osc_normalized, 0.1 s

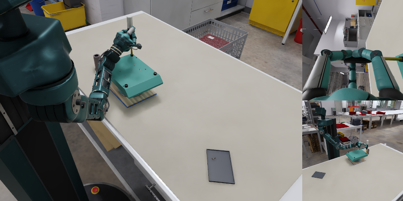R -14 701 275, 4 100 3, -47 4 -88, 15, tips 0 -8 144, 6 3 143, -28 16 153. Base. Camera 450 -329 813, -25 70 -67, 94 33 1

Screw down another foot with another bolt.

[0.000, 0.000, 0.000, 0.000, 0.000, 0.000, 0.99, 0.000, 0.000, 0.000, 0.000, 0.000, 0.000, 0.000, 0.000, 0.000, 0.000, 0.000, 0.000]
